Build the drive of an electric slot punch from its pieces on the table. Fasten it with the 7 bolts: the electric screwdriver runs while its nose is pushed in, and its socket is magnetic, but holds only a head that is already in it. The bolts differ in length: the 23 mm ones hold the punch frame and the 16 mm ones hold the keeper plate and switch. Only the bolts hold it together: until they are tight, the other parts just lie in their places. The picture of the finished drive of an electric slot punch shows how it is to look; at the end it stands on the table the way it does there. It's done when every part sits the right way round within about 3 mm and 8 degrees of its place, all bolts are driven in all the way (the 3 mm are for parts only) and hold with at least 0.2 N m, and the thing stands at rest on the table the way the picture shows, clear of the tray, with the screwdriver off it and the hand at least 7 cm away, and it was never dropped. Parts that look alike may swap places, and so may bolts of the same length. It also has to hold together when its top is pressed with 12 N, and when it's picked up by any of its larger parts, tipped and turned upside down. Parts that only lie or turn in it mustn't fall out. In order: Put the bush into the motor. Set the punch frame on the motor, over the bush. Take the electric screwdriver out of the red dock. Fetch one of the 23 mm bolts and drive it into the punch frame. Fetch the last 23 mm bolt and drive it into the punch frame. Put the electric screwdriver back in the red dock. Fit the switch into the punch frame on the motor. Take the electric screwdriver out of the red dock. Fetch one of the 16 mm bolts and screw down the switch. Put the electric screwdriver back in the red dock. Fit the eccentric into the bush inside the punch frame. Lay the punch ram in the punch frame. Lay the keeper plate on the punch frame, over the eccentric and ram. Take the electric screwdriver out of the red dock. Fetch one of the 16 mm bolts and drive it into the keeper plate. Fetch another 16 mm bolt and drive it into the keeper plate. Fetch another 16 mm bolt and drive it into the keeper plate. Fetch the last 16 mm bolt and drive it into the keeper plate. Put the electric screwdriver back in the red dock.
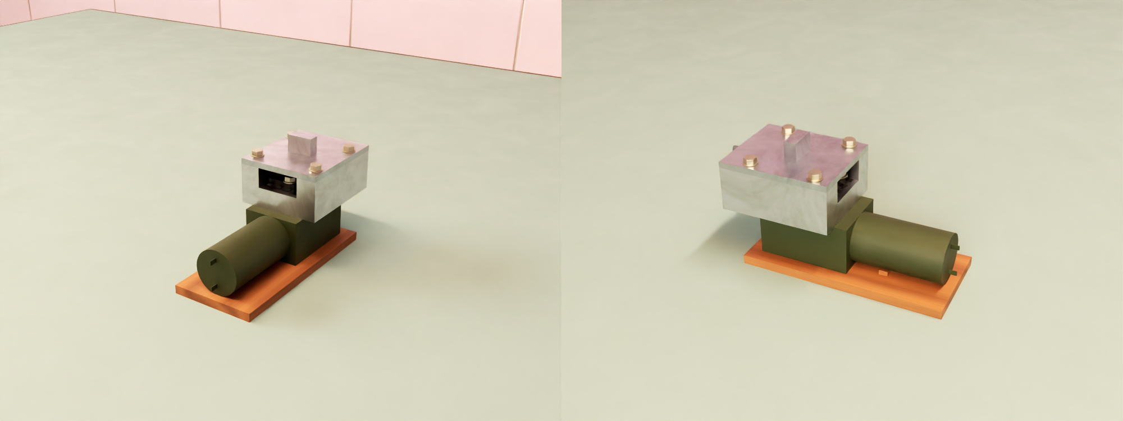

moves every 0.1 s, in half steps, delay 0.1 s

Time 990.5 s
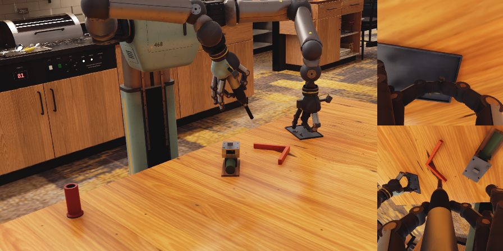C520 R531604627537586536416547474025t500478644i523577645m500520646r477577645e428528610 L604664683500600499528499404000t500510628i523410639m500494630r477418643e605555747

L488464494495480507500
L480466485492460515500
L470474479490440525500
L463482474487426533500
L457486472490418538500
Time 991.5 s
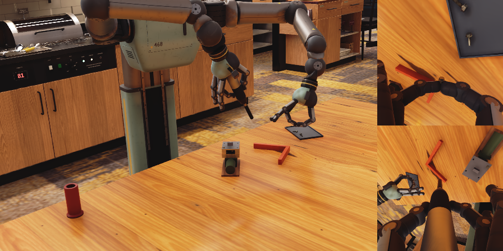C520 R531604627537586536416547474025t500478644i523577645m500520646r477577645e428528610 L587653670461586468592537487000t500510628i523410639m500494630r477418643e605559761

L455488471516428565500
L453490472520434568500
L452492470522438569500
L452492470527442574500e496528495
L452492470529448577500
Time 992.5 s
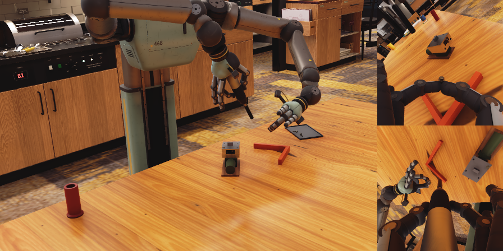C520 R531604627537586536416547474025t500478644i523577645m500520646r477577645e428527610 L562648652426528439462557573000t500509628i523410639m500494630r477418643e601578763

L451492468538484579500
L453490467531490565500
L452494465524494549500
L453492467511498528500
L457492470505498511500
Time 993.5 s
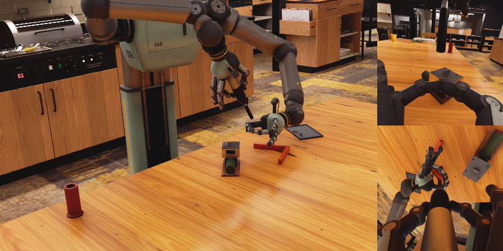C520 R531604627537586536416547474025t500478644i523577645m500520646r477577645e428528610 L543644637424500435435499576000t500509628i523410639m500494630r477418643e593599754

hold
L498498501
hold
hold
hold
hold
hold
hold
Lt500497498
hold
hold
hold
hold
hold
Lm500503499
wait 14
R503498505495500504500m500460478
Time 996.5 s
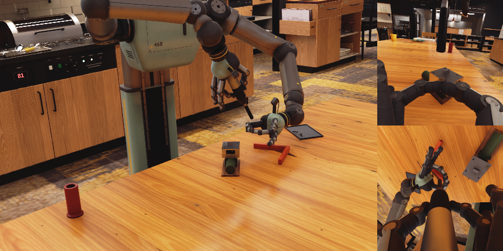C520 R531604627537586536416547474025t500478644i523577645m500520646r477577645e428528610 L543644637424500435435499576000t500509628i523410639m500494630r477418643e593599754

R510498515489498510500
R522498527479498521500
R532500538471498532500m500460477
R539500543466496536500
R541502543466496536500
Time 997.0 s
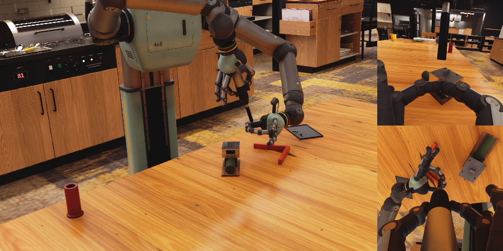C520 R535605632522595524410529467025t500478644i523577645m500520646r477577645e444520617 L543644637424500435435499576000t500509628i523410639m500494630r477418643e593599754

R530506534474496528500
R518506523482498518500
R504506509491500509500
R499502503496500502500
R498500501
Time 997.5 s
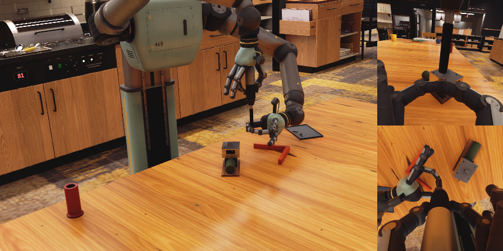C520 R542607639499600504408501462024t500478644i523577645m500520646r477577645e469514635 L543644638424500435435499576000t500509628i523410639m500494630r477418643e593599754

hold
hold
R496496502
R496496500500500500500
R496496500
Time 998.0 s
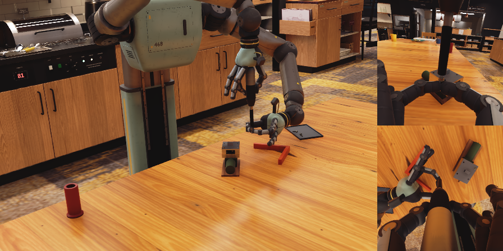C520 R543608639500600503408501461024t500478644i523577645m500520646r477577645e469514635 L543644638424500435435499576000t500509628i523410639m500494630r477418643e593599754

hold
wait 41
L498496501
hold
L497494499
L496494500
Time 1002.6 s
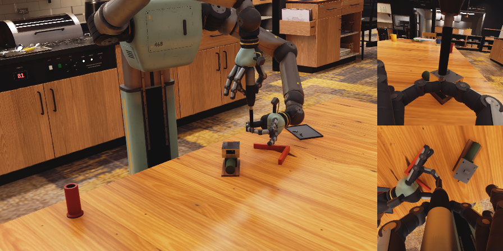C520 R543608639499600503408501461024t500478644i523577645m500520646r477577645e469514635 L543644637424500435435499576000t500509628i523410639m500494630r477418643e593599754

hold
hold
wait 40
R496498502
hold
R496498500
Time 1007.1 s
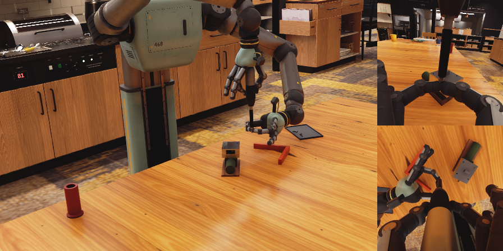C520 R543608639499600503408501461024t500478644i523577645m500520646r477577645e469514635 L543644637424500435435499576000t500509628i523410639m500494630r477418643e593599754

R497498499
R499498498
R500498500
R499498503
R498498505
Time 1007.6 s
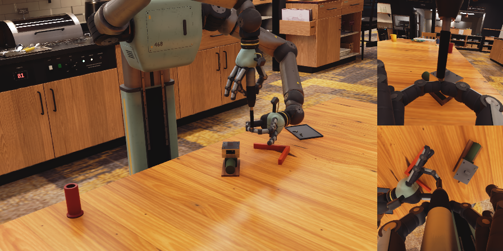C520 R543608639499600503408501461024t500478644i523577645m500520646r477577645e469515635 L543644637424500435435499576000t500509628i523410639m500494630r477418643e593599754

R495498504
R493498503
R492498502
R493498499
R495498498
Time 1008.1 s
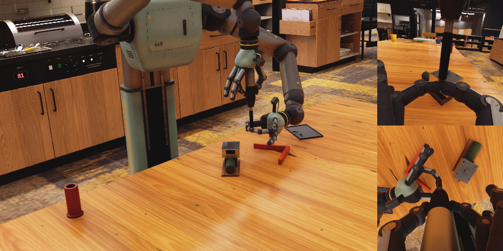C520 R542609639500600503408501461024t500478644i523577645m500520646r477577645e469515635 L543644637424500435435499576000t500509628i523410639m500494631r477418643e593599754

R496498497
R499498498
R500498500
R499498503
hold
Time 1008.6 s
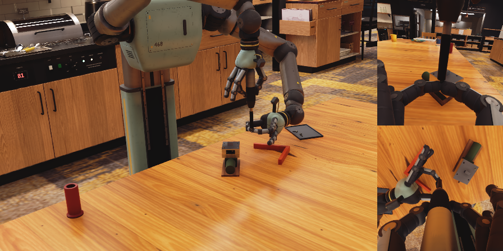C520 R543609639499600503408501461025t500478644i523577645m500520646r477577645e469515635 L543644637424500435435499576000t500509628i523410639m500494631r477418643e593599754

R497498504500496500500
R495498504500492500500
R495498503500490500500
R494496501
R496496500499504498500
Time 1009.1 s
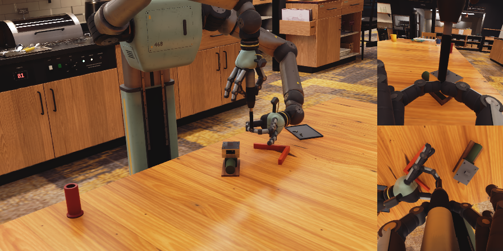C520 R542609639499600503410500456024t500478644i523577645m500520646r477577645e470515635 L543644637424500435435499576000t500509629i523410639m500494631r477418643e593599754

R497498499499512498500
R498498501500516500500
R498498501500516500500
R496498502500504500500
R496498502500490500500
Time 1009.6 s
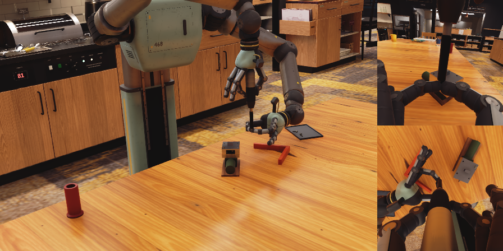C520 R543609639500600503406501466024t500478644i523577645m500520646r477577645e469516635 L543644637424500435435499576000t500509629i523410639m500494631r477418643e593599754

R496498502500490500500
hold
hold
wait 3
Re503526488
R496494502
